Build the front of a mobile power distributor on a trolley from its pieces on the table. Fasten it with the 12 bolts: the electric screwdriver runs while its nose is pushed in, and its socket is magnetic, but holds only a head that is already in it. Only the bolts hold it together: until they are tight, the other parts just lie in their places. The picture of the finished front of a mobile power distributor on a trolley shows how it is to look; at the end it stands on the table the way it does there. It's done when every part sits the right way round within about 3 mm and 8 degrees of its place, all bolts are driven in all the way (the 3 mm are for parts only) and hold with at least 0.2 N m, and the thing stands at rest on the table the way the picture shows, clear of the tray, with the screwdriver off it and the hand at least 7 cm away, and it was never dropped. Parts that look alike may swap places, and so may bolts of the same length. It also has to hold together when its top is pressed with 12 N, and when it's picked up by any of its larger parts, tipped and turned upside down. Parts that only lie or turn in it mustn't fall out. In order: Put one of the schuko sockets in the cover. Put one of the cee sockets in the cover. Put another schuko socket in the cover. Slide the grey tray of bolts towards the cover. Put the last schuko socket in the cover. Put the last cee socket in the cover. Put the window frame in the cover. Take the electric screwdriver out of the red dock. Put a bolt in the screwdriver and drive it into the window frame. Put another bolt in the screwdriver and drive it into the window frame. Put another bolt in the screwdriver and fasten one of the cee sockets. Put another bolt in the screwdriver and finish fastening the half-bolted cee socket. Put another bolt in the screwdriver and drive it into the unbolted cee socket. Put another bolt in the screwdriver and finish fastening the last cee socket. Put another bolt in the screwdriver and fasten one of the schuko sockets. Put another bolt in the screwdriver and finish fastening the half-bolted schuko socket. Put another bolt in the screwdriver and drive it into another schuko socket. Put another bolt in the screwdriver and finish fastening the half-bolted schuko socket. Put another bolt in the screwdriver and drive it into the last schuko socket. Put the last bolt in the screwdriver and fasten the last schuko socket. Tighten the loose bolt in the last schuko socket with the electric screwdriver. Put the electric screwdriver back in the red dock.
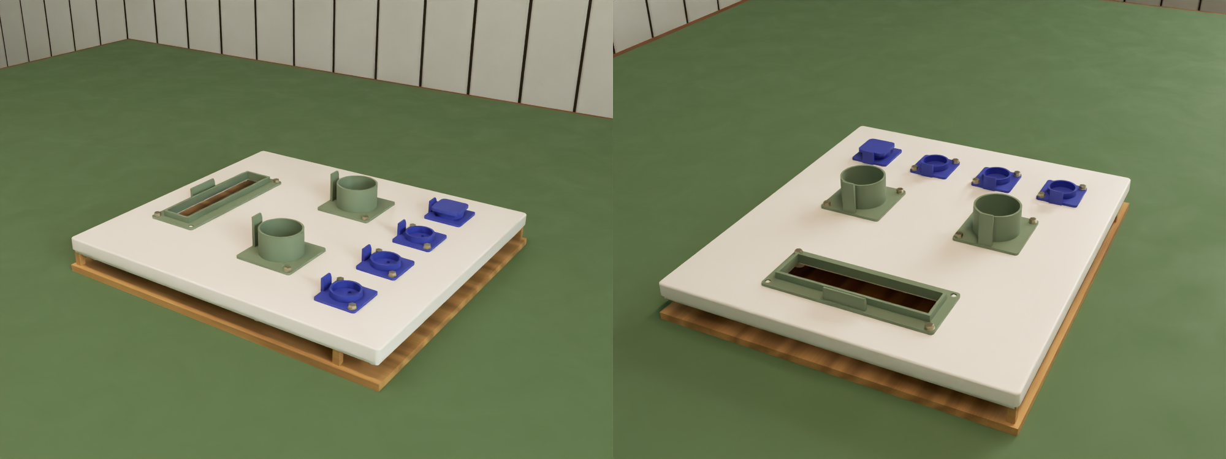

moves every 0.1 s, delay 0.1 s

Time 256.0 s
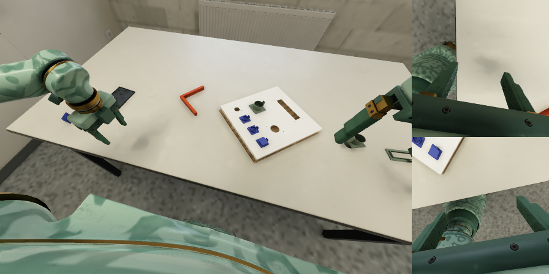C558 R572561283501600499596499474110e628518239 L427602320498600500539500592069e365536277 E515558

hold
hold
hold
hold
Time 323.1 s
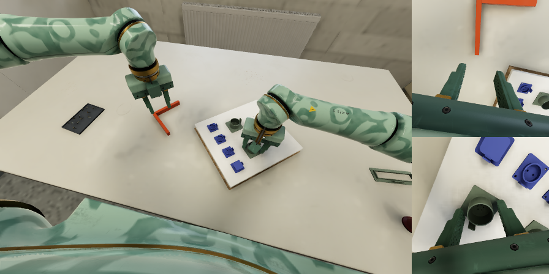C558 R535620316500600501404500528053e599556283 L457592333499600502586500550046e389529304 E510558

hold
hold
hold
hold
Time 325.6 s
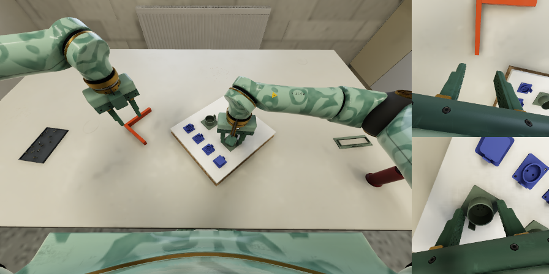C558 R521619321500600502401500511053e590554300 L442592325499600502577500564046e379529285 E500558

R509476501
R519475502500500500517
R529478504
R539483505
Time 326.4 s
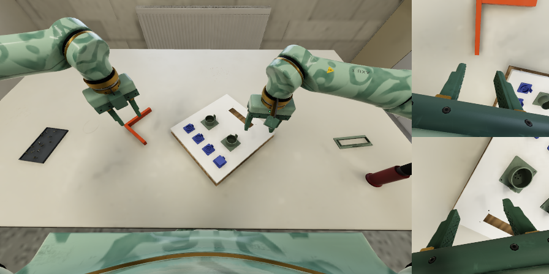C558 R548604325499600502401499511070e612543287 L442592325499600502577500564046e379529285 E500558

R554500507
R554500506
R555499506
R555499507
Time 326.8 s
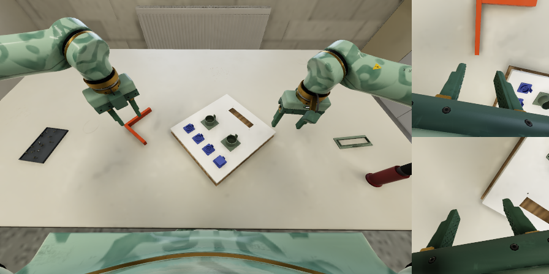C558 R572604328499600502401499511070e623541274 L442592325499600502577500564046e379529285 E500558

R554500507
R554500507
R554500507
R554499507
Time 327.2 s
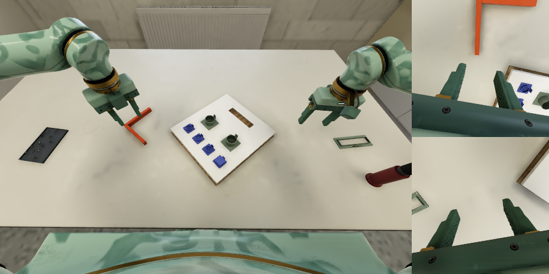C558 R595604331499600501401499511070e628539265 L442592325499600502577500564046e379529285 E500558

R555499507499500500500
R555500507
R554500508
R552501508
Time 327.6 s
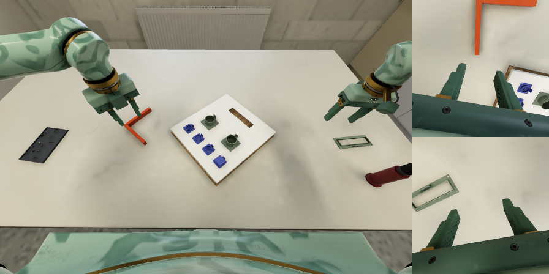C558 R619604334499600500401499511070e630538262 L442592325499600502577500564046e379529285 E500558

R550502507
R544503506
R535503505
R522502503
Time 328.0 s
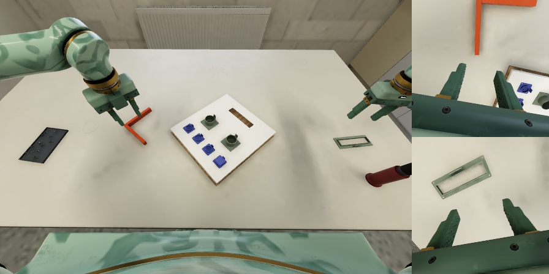C558 R640606337499600500401499511070e628539265 L442592325499600502577500564046e379529285 E500558

R509501501
hold
hold
R500499500
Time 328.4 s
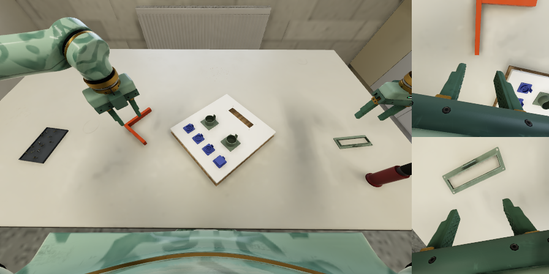C558 R644606337499600500401499511070e628539266 L442592325499600502577500564046e379529285 E500558

R500499500
hold
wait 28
B500499501
B499494505
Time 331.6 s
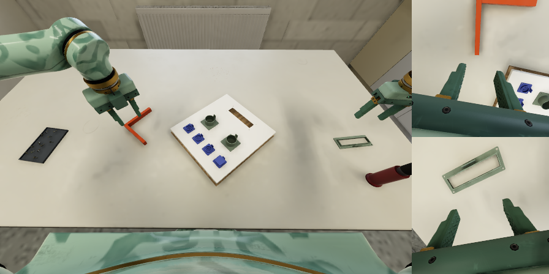C558 R644606337499600500401499511070e628539266 L442592325499600502577500564046e379529285 E500558

B496487512
B494479520
B493471527
B492465533
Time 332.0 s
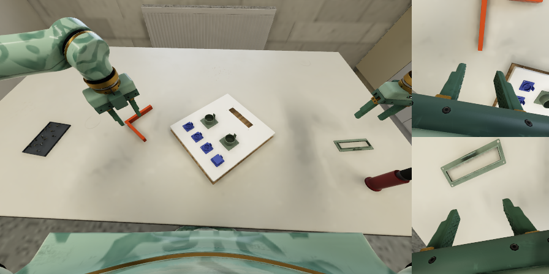C558 R644606337500600500401500511070e628539266 L442592325499600502577500564046e379529285 E500558

B491460538
B490455542
B490452546
B489450547
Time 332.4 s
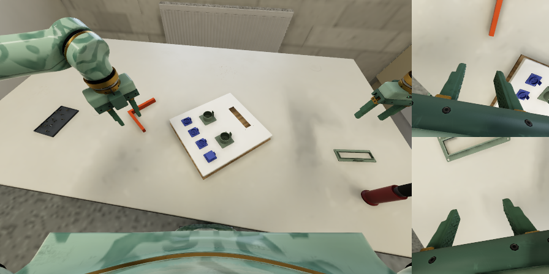C558 R644606337499600500401499511070e628539266 L442592325499600502577500564046e379529285 E500558

B489449547
B489450546
B490453545
B490457541
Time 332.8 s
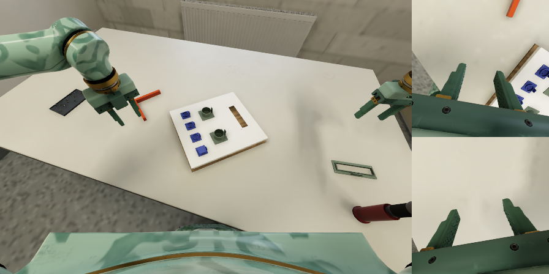C558 R643606337499600500401499511070e627539266 L441592325499600502577500564046e379529285 E500558

B491461537
B492466531
B494473525
B496481518
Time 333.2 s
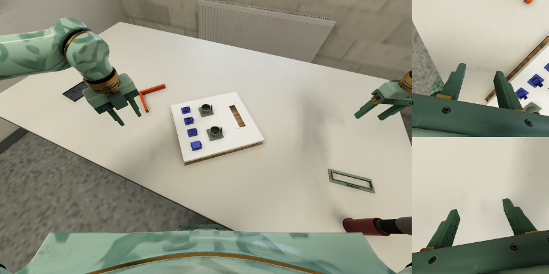C558 R643606337499600500401499511070e627539266 L441592325499600502577500564046e379529285 E500558

B497489510
hold
hold
hold
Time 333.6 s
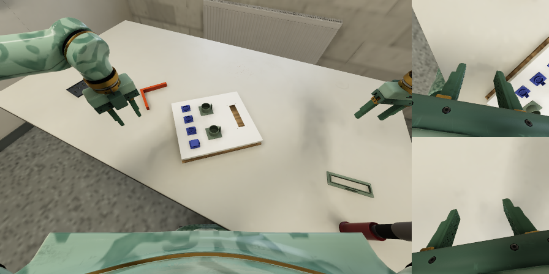C558 R644606337499600500401499511070e628539266 L442592325499600502577500564046e379529285 E500558

hold
hold
hold
hold
hold
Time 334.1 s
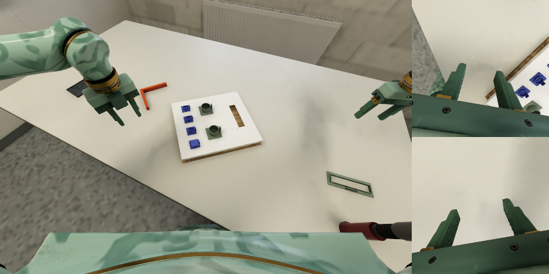C558 R644606337499600500401499511070e628539266 L442592325499600502577500564046e379529285 E500558

hold
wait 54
R499499498500502500484
R495499490500509500500
R491498480500518500500
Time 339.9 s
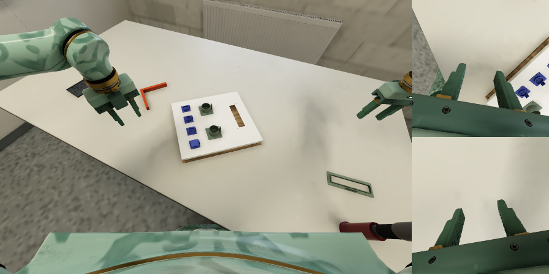C558 R643606336499600500401499517054e629539264 L442592325499600502577500564046e379529285 E500558

R487497470500528500500
R484496464500535500500
R481496459500539500500
R479496455500542501500
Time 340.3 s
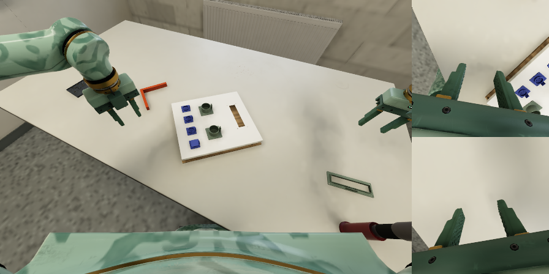C558 R636605321501600501421500561054e634537248 L442592325499600502577500564046e379529285 E500558

R478498454500544501500
R478502455499544501500
R478507456499543501500
R479512456499542501500
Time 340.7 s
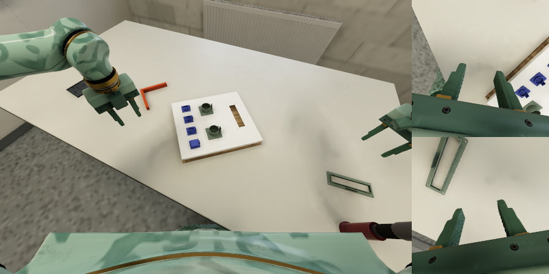C558 R627606301501600501474499596054e636533231 L442592325499600502577500564046e379529285 E500558

R481517459499539501500e498496469
R483521464500534501500
R487523473500526501500
R491522481500518501500
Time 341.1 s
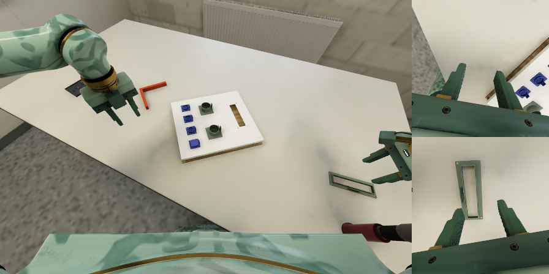C558 R620612285501600501524499597054e635529219 L442591324499600502577500564046e379528284 E500558

R495520489499509500500
R498515496499503500500
R499508499
hold
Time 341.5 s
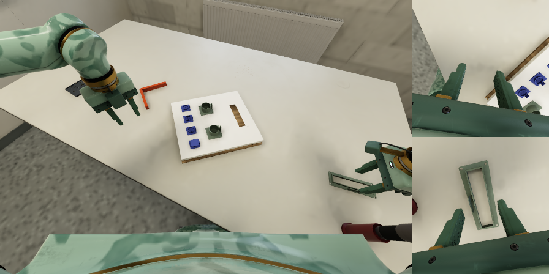C558 R618619282501600500532500595054e635530220 L442591324499600502577500564046e379528284 E500558

hold
hold
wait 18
R501502499
R501506499501501500500
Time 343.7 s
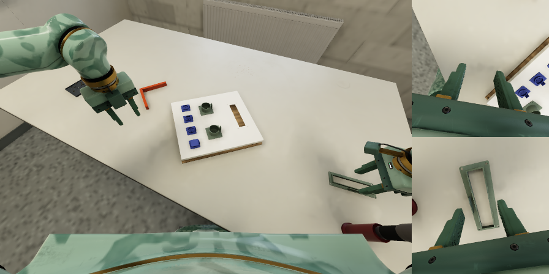C558 R618619282501600500532500595054e635530220 L442591324499600502577500564046e379529284 E500558

R501510499
R502512499500501500500
R501513498
R500511499
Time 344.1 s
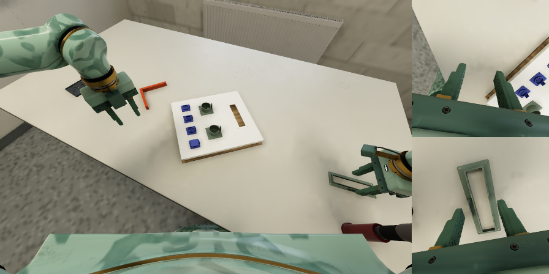C558 R619624282501600500533500594054e635531222 L442591324499600502577500564046e379529284 E500558

R500508499
R500506499
R500503500
hold
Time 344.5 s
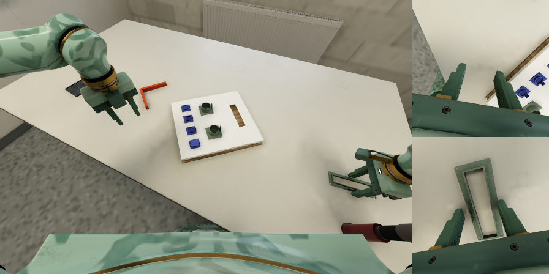C558 R619628282501600500533500594054e636531223 L442591324499600502577500564046e379529284 E500558

hold
R500499499500500500480
hold
R500500500
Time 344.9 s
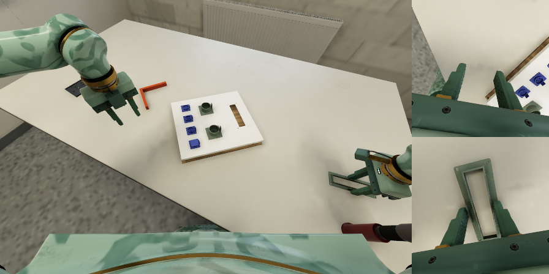C558 R619628282501600500533500594036e636531223 L442591324499600502577500564046e379529284 E500558

hold
hold
R500500500500500500497
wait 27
R500495501500499500500
R499488502500498500500
